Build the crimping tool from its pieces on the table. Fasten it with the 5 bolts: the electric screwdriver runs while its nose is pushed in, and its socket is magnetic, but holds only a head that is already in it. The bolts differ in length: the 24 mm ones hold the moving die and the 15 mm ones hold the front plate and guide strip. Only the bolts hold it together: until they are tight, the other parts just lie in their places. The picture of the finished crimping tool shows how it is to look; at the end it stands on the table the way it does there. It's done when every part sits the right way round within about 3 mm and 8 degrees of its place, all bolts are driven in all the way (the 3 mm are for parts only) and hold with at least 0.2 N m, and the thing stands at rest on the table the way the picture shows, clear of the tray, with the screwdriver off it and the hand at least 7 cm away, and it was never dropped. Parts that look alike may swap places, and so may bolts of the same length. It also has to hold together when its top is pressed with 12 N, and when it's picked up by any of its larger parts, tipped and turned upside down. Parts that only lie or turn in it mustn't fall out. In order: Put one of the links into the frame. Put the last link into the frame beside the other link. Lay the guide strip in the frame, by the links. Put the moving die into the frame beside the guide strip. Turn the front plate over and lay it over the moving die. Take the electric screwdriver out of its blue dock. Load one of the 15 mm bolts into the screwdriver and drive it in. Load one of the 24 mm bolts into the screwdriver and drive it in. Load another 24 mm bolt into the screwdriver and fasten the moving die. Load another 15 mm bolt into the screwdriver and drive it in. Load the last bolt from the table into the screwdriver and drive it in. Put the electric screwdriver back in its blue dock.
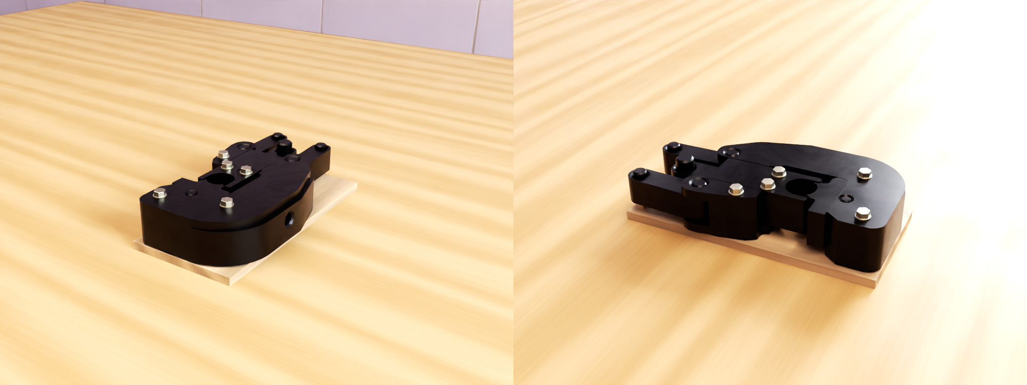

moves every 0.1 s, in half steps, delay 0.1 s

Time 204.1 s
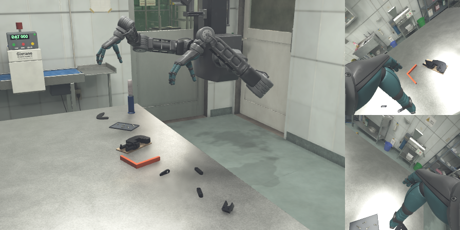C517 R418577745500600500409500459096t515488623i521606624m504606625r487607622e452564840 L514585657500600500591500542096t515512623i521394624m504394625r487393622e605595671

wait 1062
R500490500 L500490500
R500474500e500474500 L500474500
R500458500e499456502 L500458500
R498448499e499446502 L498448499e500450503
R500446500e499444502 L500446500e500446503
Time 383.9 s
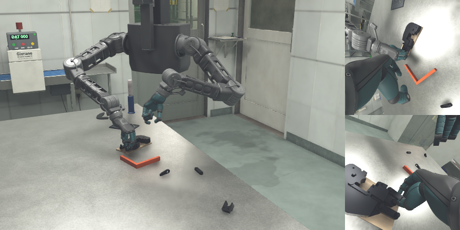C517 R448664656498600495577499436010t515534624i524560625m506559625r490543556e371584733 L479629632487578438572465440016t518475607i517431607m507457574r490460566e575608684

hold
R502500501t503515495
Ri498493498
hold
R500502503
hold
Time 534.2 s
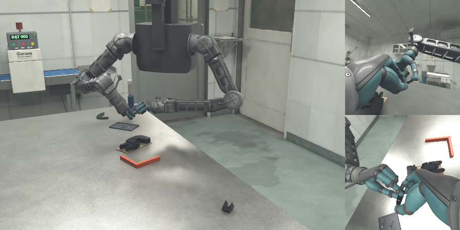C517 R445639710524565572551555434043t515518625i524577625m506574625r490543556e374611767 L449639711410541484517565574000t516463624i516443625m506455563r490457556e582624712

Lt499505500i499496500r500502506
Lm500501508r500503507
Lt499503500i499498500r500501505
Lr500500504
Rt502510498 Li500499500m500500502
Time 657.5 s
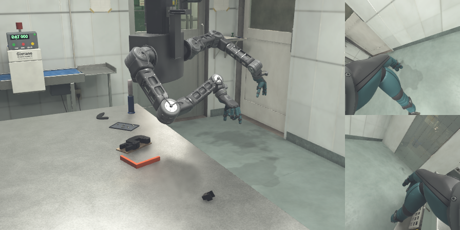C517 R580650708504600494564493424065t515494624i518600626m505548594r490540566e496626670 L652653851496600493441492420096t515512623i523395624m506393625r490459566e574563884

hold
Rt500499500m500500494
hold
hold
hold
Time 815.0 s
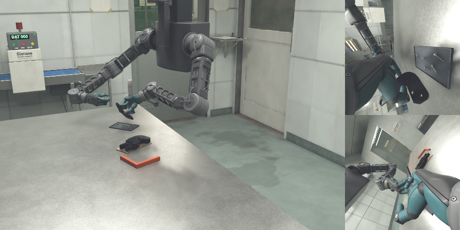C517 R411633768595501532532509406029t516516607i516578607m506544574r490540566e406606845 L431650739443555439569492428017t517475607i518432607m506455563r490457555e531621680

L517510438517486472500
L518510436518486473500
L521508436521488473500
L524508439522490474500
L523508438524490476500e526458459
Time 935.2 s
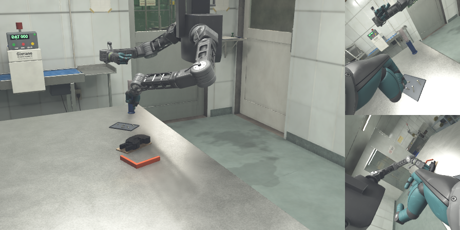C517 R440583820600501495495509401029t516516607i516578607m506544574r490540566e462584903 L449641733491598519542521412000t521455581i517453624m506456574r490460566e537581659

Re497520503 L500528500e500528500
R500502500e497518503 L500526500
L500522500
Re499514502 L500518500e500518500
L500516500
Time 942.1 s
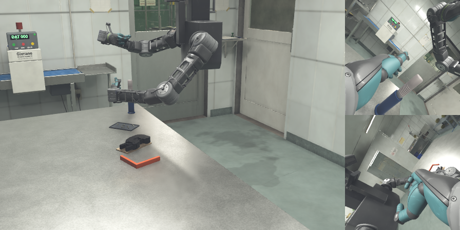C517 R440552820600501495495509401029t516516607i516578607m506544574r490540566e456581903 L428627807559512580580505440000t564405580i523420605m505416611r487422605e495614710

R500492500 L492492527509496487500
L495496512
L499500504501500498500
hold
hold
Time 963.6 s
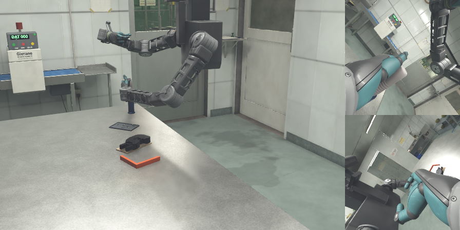C517 R440550820600501495494509401029t516516607i516578607m506544574r490540566e455580903 L442626827558500581581500442000t564405580i523420605m505416611r487422605e501620715

L517500505
L507500504500500500500
L505500504
hold
hold
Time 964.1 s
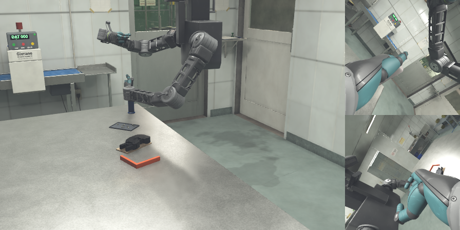C517 R439550819600501495494509401029t516516607i516578607m506544574r490540566e455580903 L445625828558500582582500442000t564404580i523420605m505416611r487422605e503621714

Lt501500500
Li500507496m500507495r500507495
Li500506496r500506496
Lt499500500i500506496m500507495r500506496
Li500505497m500506497r500505497
Li500505497m500505497r500505497
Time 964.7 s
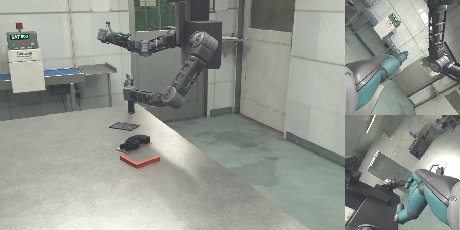C517 R440550819600501495494509401029t516516607i516578607m506544574r490540566e455580903 L445625828558500582582500442000t565404580i523427600m505424606r487428601e503621714

Li500505497m500506496r500505497
Li500506496m500506496r500505496
Li500505496m500506496r500505496
Li500504497m500504497r500504497
Lm500503498
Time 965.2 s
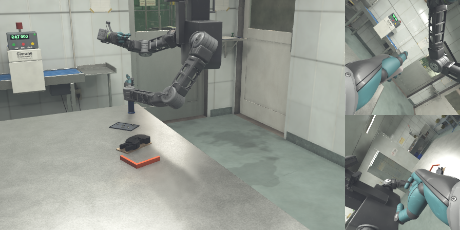C517 R440550820600501495494509401029t516516607i516578607m506544574r490540566e455580903 L445625828558500582582500442000t564404579i523436594m505434599r487437594e503621714

Li500502498m500502498r500502499
Li500503497m500504496r500503497
Li500504496m500504496r501504496
Li500504496m500504496
Lr500502498
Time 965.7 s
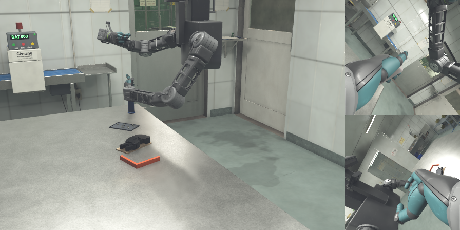C517 R440550820600501495494509401029t516516607i516578607m506544574r490540566e455580903 L445625828558500582582500442000t564404579i523439590m505439595r488441591e503621714

Lm500502497r500502498
Li499503496m500503496r500503497
Lm500503496r500503497
Li500502497m500502497
Li500502497m500502497r500502497
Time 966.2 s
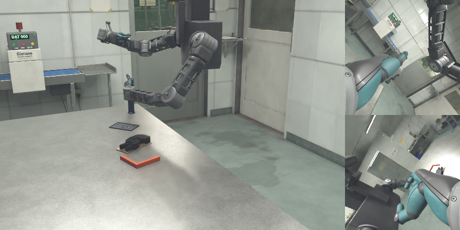C517 R440550820600501495494509401029t516516607i516578607m506544574r490540566e455580903 L445625829558500581581500442000t564404579i522442589m505443589r488445587e503621714

Lm500502497
Lm500502497
Li501502497m500502497r500502497
L503502500m500502497
Lm500502497
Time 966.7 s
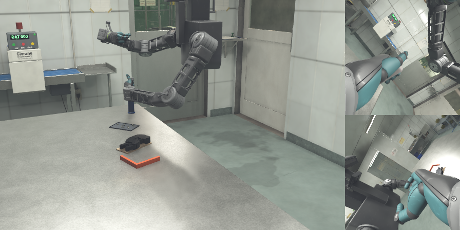C517 R440550820600501495494509401029t516516607i516578607m506544574r490540566e455580903 L446625829558499581581500442000t565405579i522442588m505445587r488446585e503621714

Li500502497m500502497
Lm500502497r500502497
hold
Li499502497m500502497
hold
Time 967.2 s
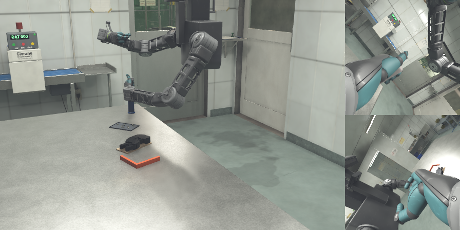C517 R440550820600501495494509401029t516516607i516578607m506544574r490540566e455580903 L446625829558499581581500442000t565405579i523443588m505446586r488448584e503621714

Lm500502497
Li501502497r500502497
L501492498m500502497
L502476501
L500452500i499502497m500502497
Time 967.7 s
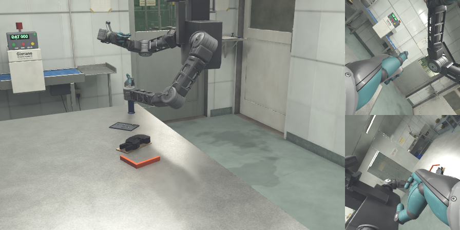C517 R440550820600501495494509401029t516516607i516578607m506544574r490540566e455580903 L446624829559499581581500441000t565405579i523444587m505447585r488449584e503621714

L497432497m500502497r500501497e475470468
L495416496i499502497
L495408496m500502496r500501497
L497408497
L498412496i499502497r500501497
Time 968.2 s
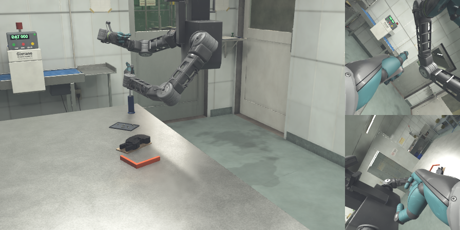C517 R440550820600501495494509401029t516516607i516578607m506544574r490540566e455580903 L446603829558499581581500442000t566405579i523446587m505449584r488450583e497614708

L498428496r500501497e469456475
L497448497i500502497m500501497r500501497
L500470500i500502496m500501497r500501497
L500488500499500502500
L500498500m500501497r500501497
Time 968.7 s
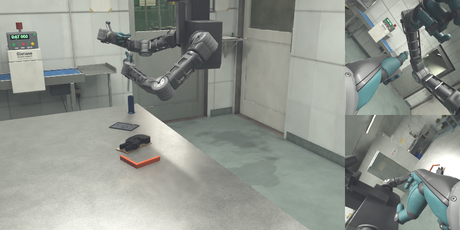C517 R440550820600501495494509401029t516516607i516578607m506544574r490540566e455580903 L446589828558500581581500442000t566405579i522448586m505451582r488451580e491606703

Li500502496m500501497
Lr500501497
Lm500501497
Li500502496m500501496r500501497
hold
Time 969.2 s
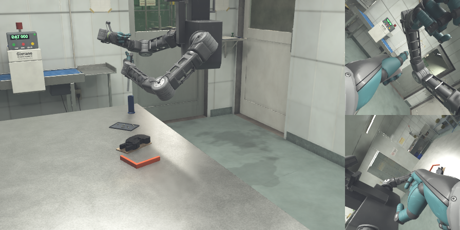C517 R440550820600501495494509401029t516516607i516578607m506544574r490540566e456580903 L446589828558500581581500442000t566405579i522450585m505452582r488453578e490606703

Lm500501496r500501497
hold
Li500502496m500501496r500501497
hold
hold
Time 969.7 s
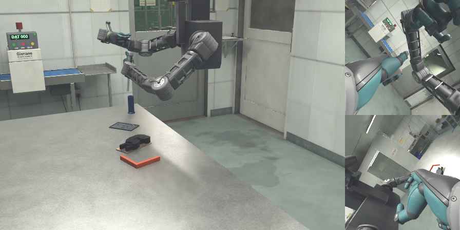C517 R440550820600501495494509401029t516516607i516578607m506544574r490540566e456580903 L446589828558500581581500442000t566405579i522451584m505454580r488455577e490606703

Lm500501496r500501497
Li500501496
hold
Li500501496m500501496r500501497
hold
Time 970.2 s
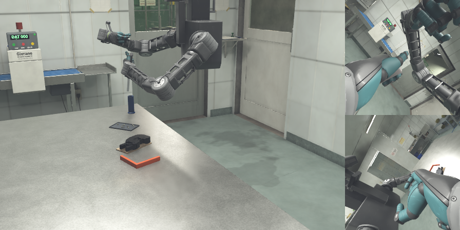C517 R440550820600501495494509401029t516516607i516578607m506544574r490540566e456580903 L446589828558500581581500442000t566405579i522452584m505455580r488455576e490606703

Li500501496
Lm500501496
Li500501496r500501497
hold
Lm500501496
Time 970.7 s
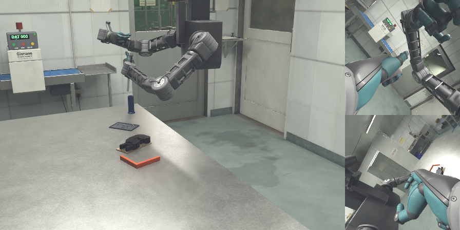C517 R440550820600501495494509401029t516516607i516578607m506544574r490540566e456580903 L446589828558500581581500442000t566405579i522453584m505456579r488457576e490606703

Li500501495
Lr500501497
Lm500501495
Li500501495
Lr500500497
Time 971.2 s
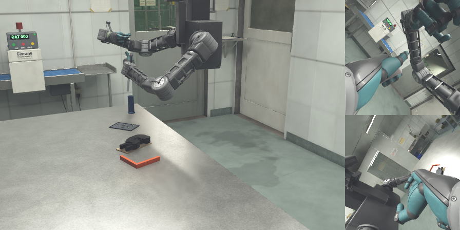C517 R440550820600501495494509401029t516516607i516578607m506544574r490540566e456580903 L446589828558500581581500442000t566405579i521454583m505457579r488457575e490606703

hold
Lr500500497
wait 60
Rt500502499i500497500
R498514493502502504500t501512499i501488500 L504506493498500506500
R495530482502502510500 L509518481495502512500
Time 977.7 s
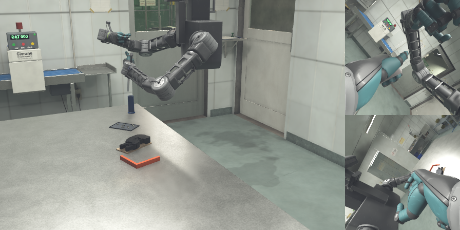C517 R440551819600502494494509401027t516518606i516576607m506544574r490540566e456580903 L446589828558500581581500442000t566405579i521454583m505457578r488458575e490606703

R492554469503504518500t501510500i501488500 L516532463494506519500
R487574460505506525500i501495500 L519542451495508524500
R490582457506506527500i501495500 L525550444493508529500
R494584455505506528500t500505500i500496500 L530552441492508530500i501501495
R494586455506508529500t500499500i500498500 L530552441491508532500e539506462
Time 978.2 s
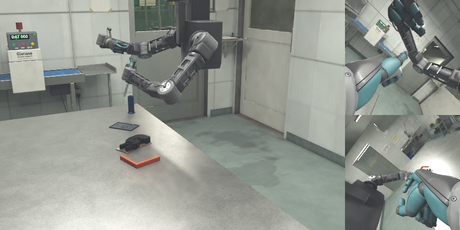C517 R437569810597521491488512401008t517530606i518562608m506544574r490540566e454583899 L451601816560517578577514437000t566405579i521454583m505457578r488458575e498609697

R491588452506508529500t500502498i501493497m500500499r500500499e496510489 L529550443491508532500
R490586451506508529500t501508495i502487494m500500497r500500497 L530548444492510530500i500501495
R488584453506508529500t502512494i503486493 L533550444492510530500
R488586453505506528500t501510496i501493497m500500497r500500497 L530550444492510530500r500500497
R485586453505506528500t499497504i498509505m500500502r500500503 L529552443489508530500
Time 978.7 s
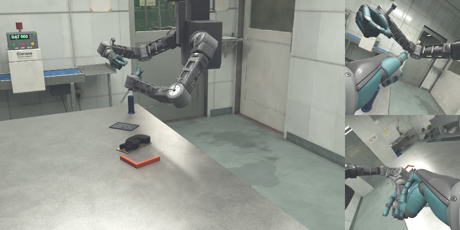C517 R434596795586549487478513403000t518538603i520550603m507544571r490540562e453588894 L460617799557541571564531430000t566405579i522455583m505457578r488458575e512611686

R487586451506508529500 L526552443491508532500e539492468
R488586453505508531500t500496503 L526554443492510530500
R490588451506508529500t500498501m500500502 L524554442492510530500
R489590448506508529500e497516479 L526552440491508532500
R489588448505508528500 L526550437491508532500
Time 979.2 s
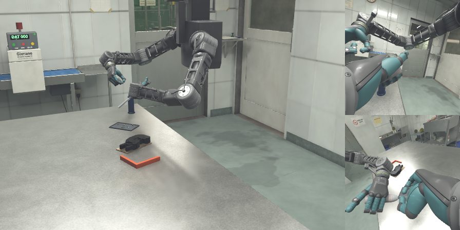C517 R430622782569571485468511406001t517535606i518559608m507544574r490540566e452594887 L467633782547562563548542423000t566405579i522455583m505457578r488458575e524610678

R490588451505508528500 L527548436492510530500
R491586452506508529500 L528548437492510530500
R491580452505508531500 L530550441491508532500e543478472
R492578448505508531500 L533552441489508530500
R495580445506508529500 L534552442491508529500
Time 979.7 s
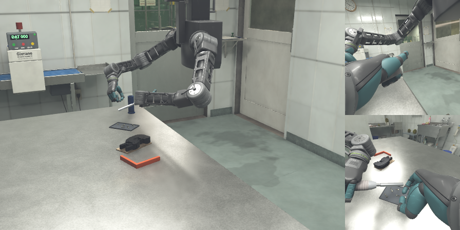C517 R426643770548586485460507408001t517535606i518559608m507544574r490540566e452598881 L474646767533576556530547417000t566405579i522455583m505457578r488458575e534607672

R497582449506506527500 L532550445492508530500
R496582456505506525500 L528548450492508527500
R494568468504506522500 L521538460494506522500
R493548478502504515500 L515526471495504514500
R494526489501502508500 L506514484496502510500
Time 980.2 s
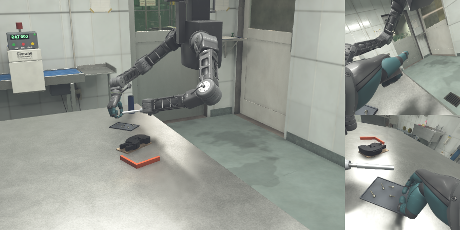C517 R424663758527595488455501411001t517535606i518559608m507544574r490540566e453605870 L481659753518585549514548413000t566405579i522455583m505457578r488458575e545602667

L501504496499502504500
hold
hold
hold
hold
